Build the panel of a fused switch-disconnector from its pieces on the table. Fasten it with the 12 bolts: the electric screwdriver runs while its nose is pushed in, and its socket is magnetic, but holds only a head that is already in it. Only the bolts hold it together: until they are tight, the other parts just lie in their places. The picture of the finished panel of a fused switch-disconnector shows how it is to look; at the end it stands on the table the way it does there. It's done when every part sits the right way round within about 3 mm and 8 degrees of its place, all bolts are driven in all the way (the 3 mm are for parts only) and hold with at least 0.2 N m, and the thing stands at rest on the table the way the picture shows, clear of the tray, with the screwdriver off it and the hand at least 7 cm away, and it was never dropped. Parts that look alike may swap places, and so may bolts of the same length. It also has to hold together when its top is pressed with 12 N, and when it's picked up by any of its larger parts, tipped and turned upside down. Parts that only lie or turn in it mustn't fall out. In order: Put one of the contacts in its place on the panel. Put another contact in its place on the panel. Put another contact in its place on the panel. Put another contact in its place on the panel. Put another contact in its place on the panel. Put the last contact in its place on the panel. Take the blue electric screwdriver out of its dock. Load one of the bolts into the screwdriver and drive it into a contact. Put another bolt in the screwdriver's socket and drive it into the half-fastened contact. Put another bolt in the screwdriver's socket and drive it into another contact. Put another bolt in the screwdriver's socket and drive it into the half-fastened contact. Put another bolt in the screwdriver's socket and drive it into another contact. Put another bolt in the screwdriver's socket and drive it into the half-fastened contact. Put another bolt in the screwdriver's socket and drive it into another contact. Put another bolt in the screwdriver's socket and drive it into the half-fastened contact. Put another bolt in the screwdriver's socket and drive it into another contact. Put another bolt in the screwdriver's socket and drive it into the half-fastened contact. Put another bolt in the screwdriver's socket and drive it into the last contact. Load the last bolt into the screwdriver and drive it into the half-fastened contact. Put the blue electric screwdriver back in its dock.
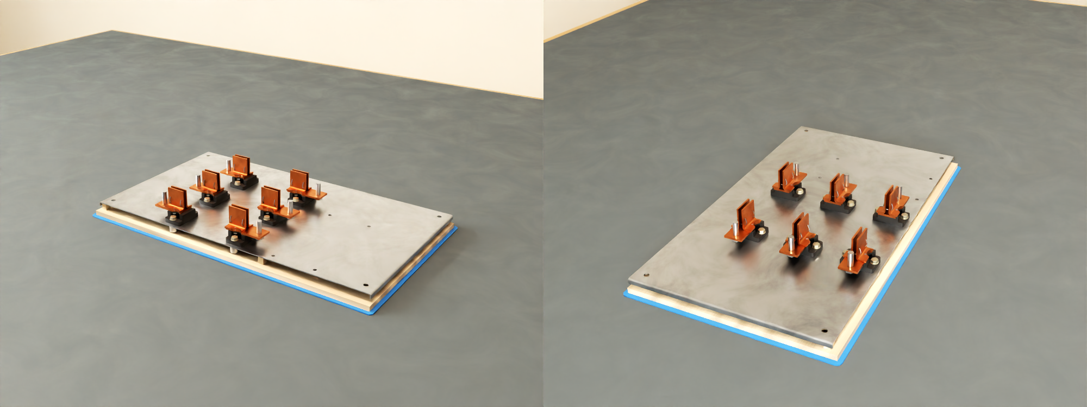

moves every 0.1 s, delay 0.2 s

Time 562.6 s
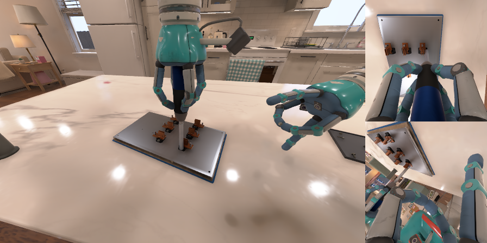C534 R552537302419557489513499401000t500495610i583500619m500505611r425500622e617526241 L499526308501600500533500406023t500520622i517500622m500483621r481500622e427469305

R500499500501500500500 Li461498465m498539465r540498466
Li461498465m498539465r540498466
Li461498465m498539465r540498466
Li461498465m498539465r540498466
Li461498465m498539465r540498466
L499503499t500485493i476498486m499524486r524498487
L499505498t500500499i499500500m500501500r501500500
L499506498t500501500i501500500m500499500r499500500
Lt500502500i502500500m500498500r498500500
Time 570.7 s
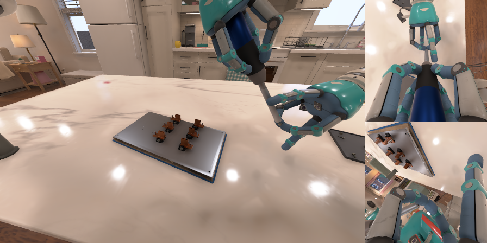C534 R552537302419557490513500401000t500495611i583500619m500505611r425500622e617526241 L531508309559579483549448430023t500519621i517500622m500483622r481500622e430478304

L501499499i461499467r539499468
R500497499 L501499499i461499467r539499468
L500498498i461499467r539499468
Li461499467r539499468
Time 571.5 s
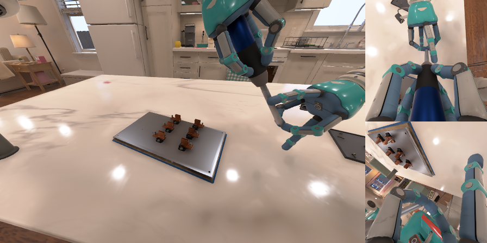C534 R552537302419557490513500401000t500495611i583500619m500505611r425500622e617526241 L531508308558579482547449428023t500519621i517500622m500483622r481500622e431479304

L500499498i461499467r539499468
Lt500472481i461499467r539499468
Li461499467r539499468
L500499499498497501500i461499467r539499468
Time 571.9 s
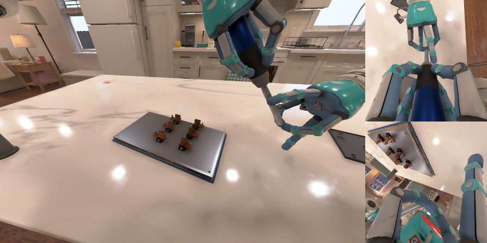C534 R552537302419557490513500401000t500495611i583500619m500505611r425500622e617526241 L531508308559579483547449428023t500519621i517500622m500483622r481500622e430479304

Li461499467r539499468
L501499499502504499500i461499467r539499468
L501499499505507499500i461499467r539499468
Rt500502498m500492493 L501499499500500501500i461499467m500539465r539499468
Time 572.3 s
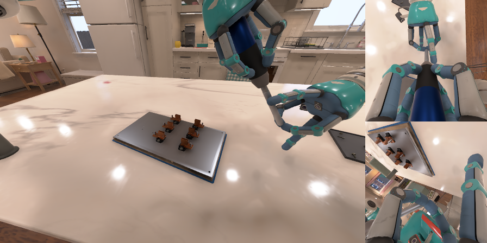C534 R552537302419557490513500401000t500495611i583500619m500505611r425500622e617526241 L532509308559579483548449428023t500519621i517500622m500483622r481500622e430479304

Rt500501499i504500497m500494494r497500498 L500499500493491502500i461499467r539499468
Ri505500497r495500497 L500499500489486503500i461499467r539499468
R499498499i505500496r493500497 L500499500489485504500i461499467r539499468
Rt500502499i505500496m500493495r494500497 L500498499489485504500i461499467r539499468
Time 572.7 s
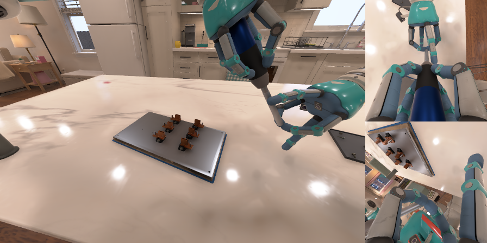C534 R552537302419557490512500401000t500494611i583500618m500505610r423500621e617526241 L532509308559579482555445437023t500519621i517500622m500483621r481500622e431479304

Rt500503498i504500497m500492494r498500499 L500498499491487503500i461499468r539499468
Rt500504498i503500498m500492493r501500500 L500498499495492501500i461499467r539499468
Ri502500499m500491492r503500501 Li461499467r539499468
Ri501500499r504500502 L500498500500500500500i461499467r540499468
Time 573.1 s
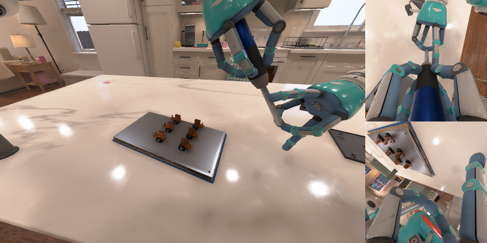C534 R552537302419557490512500401000t500494611i585500618m500505611r418500619e617526241 L532509308559579483567441455023t500519621i517500622m500483621r480500622e430479304

Rt500504497r504500502 Li461499467r540499468
Ri499500500r504500502 L501498499i461499467r540499468
Ri496500502 Li461499468r540499468
Ri495500503 Li461499467r540499467
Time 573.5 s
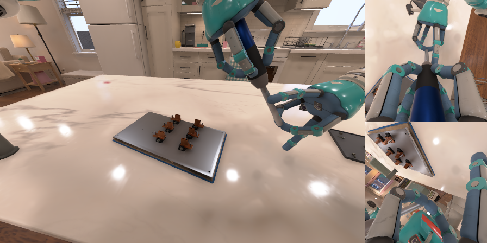C534 R552537302419557490512500401000t500494611i585500617m500505611r423500621e617526241 L532509308559579482567440455023t500519621i517500622m500483621r480500622e431479304

Ri494500503 L500498499500499500500i461499467r540499467
L500499499496494502500i461499467r540499467
Ri496500502 L500499499492488503500i461499467r540499467
Ri496500502 L500498499490485503500i461499467r540499467
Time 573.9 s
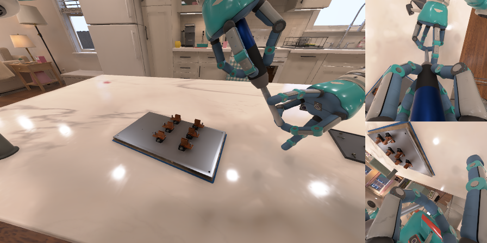C534 R552537302419557490512500401000t500494611i579500620m500505610r424500621e617526241 L532509308558579482569440459023t500520621i517500622m500483621r481500622e431479304

Rm500491493 L500498499489485503500i461499467r540499468
L500498499489485503500i461499467r540499467
L500499499490486503500i461499467r540499467
Rt500504498m500492494 L500499499494491502500i461499467r539499468
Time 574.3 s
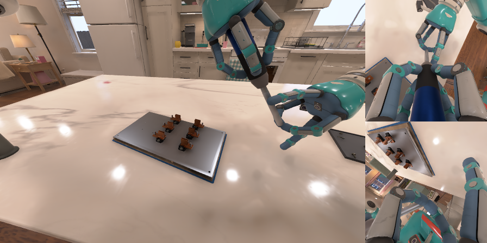C534 R552537302419557490513500401000t500494611i576500622m500504610r424500621e617526241 L532509308559579482578439485023t500519621i517500622m500483621r481500622e430478304

Rt500502499i503500498m500495496r498500499 Li461499467r539499468
Ri505500497r495500498 Li461499467r540498467
Ri507500497r494500497 Li461498467r540498467
Ri506500497r495500497 Li461498467r540498467
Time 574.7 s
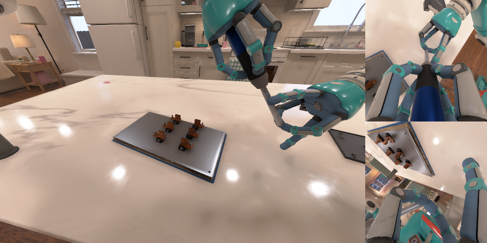C534 R552537302419557490512500401000t500494611i577500621m500504610r422500621e617526241 L532509308559579482580440495023t500519621i517500622m500483621r481500622e430478304

Rr496500498 Li461498467r540498467
Ri502500499 Li461498467r540498467
Li461498467r540498467
Ri501500499 Li461498467r540498467
Li461498467r540498467
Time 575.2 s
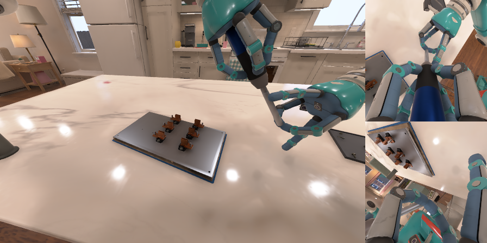C534 R552537302419557490512500401000t500494611i584500618m500504610r416500618e617526241 L532509308559579482580440495023t500519621i517500622m500483621r481500622e430478304

Li461498467r540498467
Li461498467r540498467
Rt500503498 Li461498467r540498467
Li461498467r540498467
Li461498467r540498467
Li461498467r540498467
Rt500502499m500496497 Li461498467r540498467
Rt500501499m500499499 Li461498467r540498467
Rt500499500m500501500 Li461498467r540498467
Rt500497500m500502500 Li461498467r540498467
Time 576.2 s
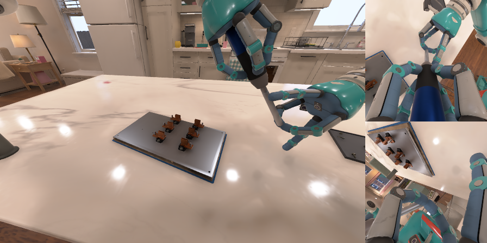C534 R552537302419557490512500401000t500494611i584500617m500505611r416500618e617526241 L532509308559579482580440495023t500519621i517500622m500483621r481500622e430478304

Rt500496500m500504500 Li461498467r539498467
Rt500495500i501500500m500505500r499500500 Li461498467r539498467
Rt500493500i506500496m500507500r494500496 Li461498467r539498467
Rt500493500i509500494r492500494 Li461498467r540498467
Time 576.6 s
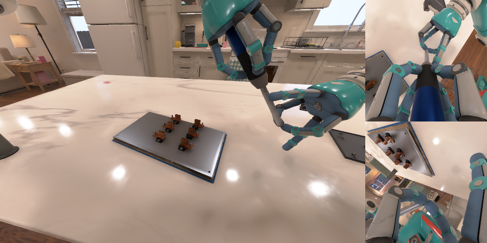C534 R552537302419557490513500401005t500490611i585500617m500509611r415500617e617526241 L532509308559579482580440495023t500519621i517500622m500483621r481500622e430478304

Rt500497500i509500494r495500496 L500497499i461498467r539498467
Ri506500495m500502501r495500496 Li461498467r539498467
Rt500501500i503500497 Li461498467r539498467
Rt500501500i503500497 Li461498467r539498467
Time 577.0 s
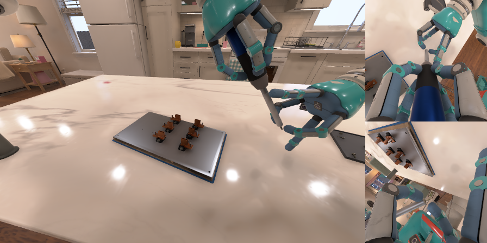C534 R551537302419557490513500401014t500485611i594500611m500513611r411500615e617526241 L532509308559579482580440495023t500519621i517500622m500483621r481500622e430478304

R501498499i502500498r497500497 Li461498467r539498467
R503497499r497500497 Li461498467r539498467
R507494498i503500497m500498499r495500496 L499496500i461498467r539498467
R514489497t500501500i502500498m500499500 L497493501i461498467r539498467
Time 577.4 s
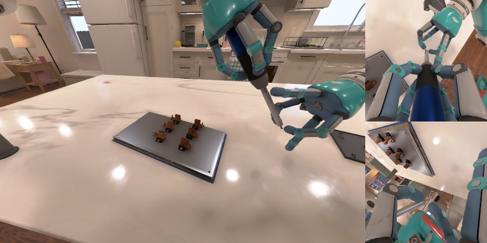C534 R552536302419557490513500401014t500486611i592500612m500514611r409500613e617526241 L532509308559579482580440495023t500519621i517500622m500483621r481500622e430478304

R521486498i504500496 L493489503i461498467r539498467
R527488500r497500497 L489485508502501501500i461498467r539498467
R531493503499501500500 L485485514503504502500i461498467r539498467
R534500507496503498500r498500498 L482489515507509504500i461498467r539498467
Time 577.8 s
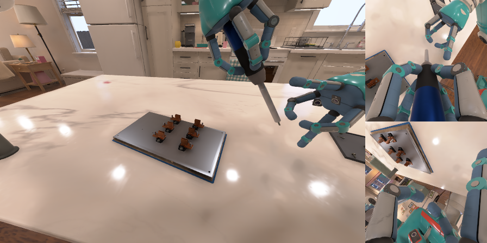C534 R560532302419557490512500401012t500487611i592500612m500513611r405500610e621523239 L529506310558580483580440494023t500519621i517500622m500483621r481500622e428476304

R534504509491507496500r497500497 L480495511512515507500i461498467r539498467
R530504509482514492500 L477500505517524511500i461498467r539498467
R524504507475521488500 L474504498520531514500i461498467r539498467
R519503506471526486500 L473506495521535516500i461498467r540498467
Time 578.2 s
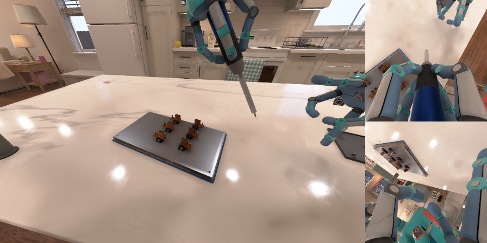C534 R575534305421561490501485401012t500487611i592500612m500513611r406500610e625518240 L520505315546588485581452466023t500519621i517500622m500483621r481500622e427471305

R515502504470529485500 L474508494519536517500i461498467r539498467
R515501504470531485500 L476508494514535517500i461498467r539498467
R515501505471533485500 L478508495511532516500i461498467r539498467
R515501504473534485500 L482511496508526513500i461498467r539498467
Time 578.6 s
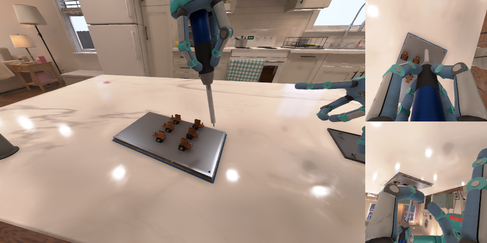C534 R584536308433574492450447431012t500487611i592500612m500513611r406500610e629512242 L507510314514599495553488416023t500519621i517500622m500483621r481500622e428464305

R514501504475535485500 L487513497505519510500i461498467r539498467
R514501504475537485500 L493513497502510506500i461498467r539498467
R515501505476539486500 L498511498501504502500i461498467r539498467
R516501505478541486500 L500508499i461498467r539498467
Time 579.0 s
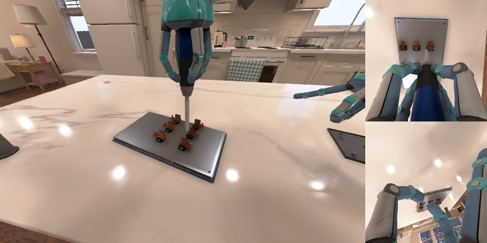C534 R590538310445583494419445481012t500487611i592500612m500513611r406500610e632506243 L502515313502600500533499406023t500519621i517500622m500483621r481500622e430464305

R516501505480542486500 L500503499500500500500i461498467r539498467
R515501504482541486500 Li461498467r539498467
R514502504484541487500 L500498499i461498467r539498467
R514501505486543487500 L500498499i461498467r539498467
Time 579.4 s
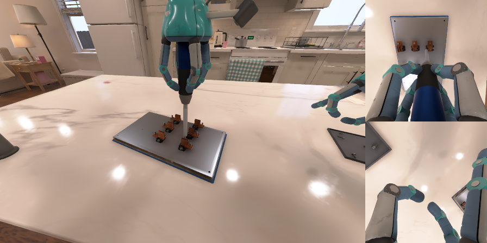C534 R597540312460592496418467547012t500487611i592500612m500513611r406500610e633502245 L502518313501600500532499405023t500519621i517500622m500483621r481500622e430465305

R515501505487545487500 Li461498467r539498467
R515501505489545487500 Li461498467r539498467
R516501505491546487500 Li461498467r539498467
R515502504493545488500 Li461498467r539498467
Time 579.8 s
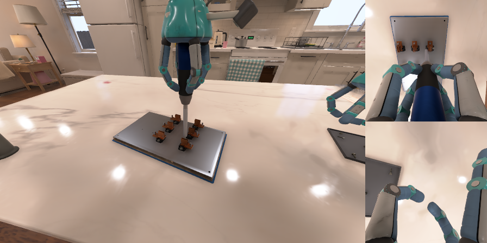C534 R604541315477597498462493592012t500487611i592500612m500513611r406500610e633500246 L502519313501600500532499405023t500519621i517500622m500483621r481500622e430466305

R515503504495543489500 Li461498467r539498467
R517503505497541490500 Li461498467r539498467
R521504507499536491500 Li461498467r539498467
R527508509500526493500 Li461498467r539498467
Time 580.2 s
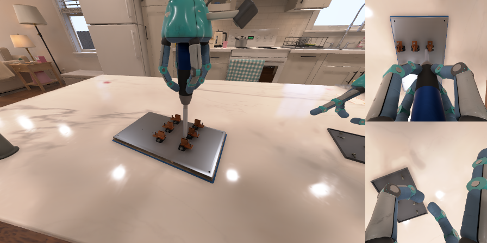C534 R611543317493600500525502597012t500487611i592500612m500513611r406500610e632500248 L502519313501600500532499405023t500519621i517500622m500483621r481500622e430466305

R529511509500516496500 Li461498467r539498467
R526513508500507498500 Li461498467r539498467
R520513506 Li461498467r539498467
R511510503 Li461498467r539498467
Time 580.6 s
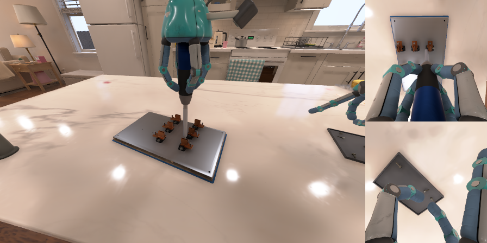C534 R624549321500600500550500587012t500487611i592500612m500513611r406500610e631501249 L502518313501600500532499405023t500519621i517500622m500483621r481500622e430466305

R504505500 Li461498467r539498467
R501502499 Li461498467r539498467
Li461498467r539498467
Li461498467r539498467
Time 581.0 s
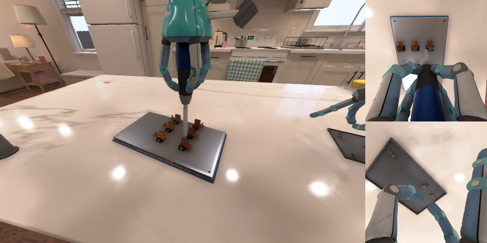C534 R626552321500600500550500587012t500487611i592500612m500513611r406500610e631501250 L502518313501600500532499405023t500519621i517500622m500483621r481500622e430466305

Li461498467r539498467
R500498499 Li461498467r539498467
Li461498467r539498467
L500498499i461498467r539498467
Li461498467r539498467
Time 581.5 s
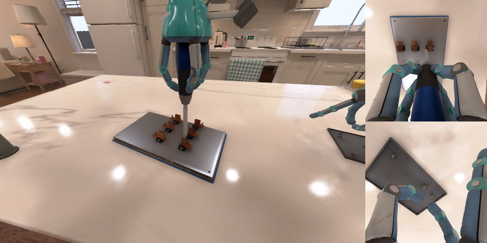C534 R626552321500600500550500587012t500487611i592500612m500513611r406500610e631501250 L502518313501600500532499405023t500519621i517500622m500483621r481500622e430466305

Li461498467r539498467
Li461498467r539498467
Li461498467r539498467
Li461498467r539498467
Li461498467r539498467
Li461498467r540498467
Li461498467r540498467
Li461498467r539498467
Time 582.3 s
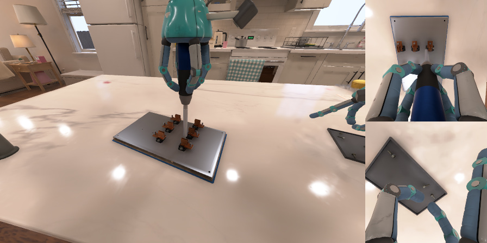C534 R626552321500600500550500587012t500487611i592500612m500513611r406500610e631501250 L502519313501600500532499405023t500519621i517500622m500483621r481500622e430466305

Li461498467r539498467
Li461498467r539498467
Li461498467r540498467
Li461498467r540498467
Li461498467r540498467
Li461498467r539498467
Li461498467r539498467
Li461498467r540498467
Li461498467r540498467
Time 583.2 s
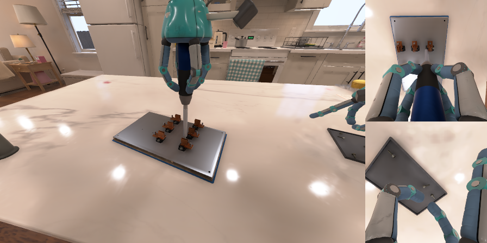C534 R626552321500600500550500587012t500487611i592500612m500513611r406500610e631501250 L502519313501600500532499405023t500519621i517500622m500483621r481500622e430466305

Li461498467r540498467
Li461498467r540498467
Li461498467r540498467
Li461498467r540498467
Li461498467r540498467
Li461498467r540498467
Li461498467r540498467
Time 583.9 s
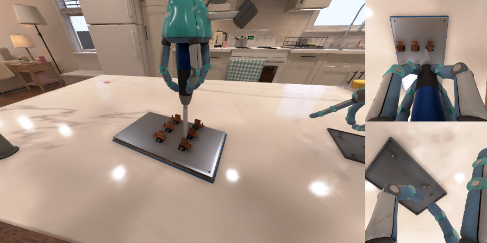C534 R626552321500600500550500587012t500487611i592500612m500513611r406500610e631501250 L502519313501600500532499405023t500519621i517500622m500483621r481500622e430466305

Li461498467r540498467
Li461498467r540498467
Li461498467r540498467
Li461498467r540498467
Li461498467r540498467
Li461498467r540498467
Li461498467r540498467
Li461498467r540498467
Li461498467m499539464r540498467
Li461498467r540498467
Li461498467r540498467
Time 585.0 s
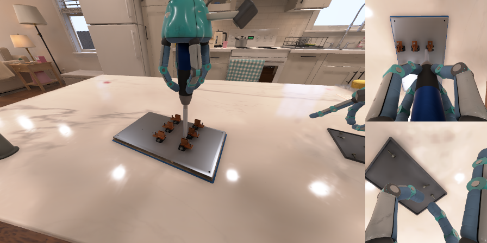C534 R626552321500600500550500587012t500487611i592500612m500513611r406500610e631501250 L502519313501600500532499405023t500519621i517500622m500483621r481500622e430466305

Li461498467r540498467
Li461498467r540498467
Li461498467r540498467
Li461498467r540498467
Li461498467r540498467
Li461498467r540498467
Li461498467r540498467
Li461498467r540498467
Li461498467r540498467
Li461498467r540498467
Li461498467r540498467
Lt500473482i461498467r540498467
Li461497467r540498467
Li461497467r540498467
Li461497467r540498467
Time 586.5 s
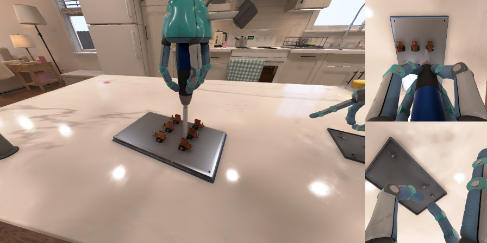C534 R626552321500600500550500587012t500487611i592500612m500513611r406500610e631501250 L502519313501600500532499405023t500520621i517500622m500483621r481500622e430466305

Li461497467r540498467
Li461497467r540498467
Li461497467r540498467
Li461497467r540498467
L500499499i461497467r540498467
L500501499i461497467r540497467
L500503499i461497467r540497467
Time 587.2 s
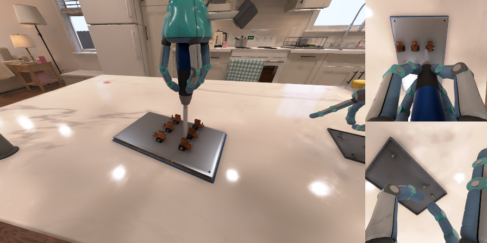C534 R626552321500600500550500587012t500487611i592500612m500513611r406500610e631501250 L502519313501600500532499405023t500520621i517500622m500483621r481500622e430466305

L500504499i461497467r540497467
L499504499i461497467r540497467
L499502499i461497467r540497467
L500501499i461497467r540497467
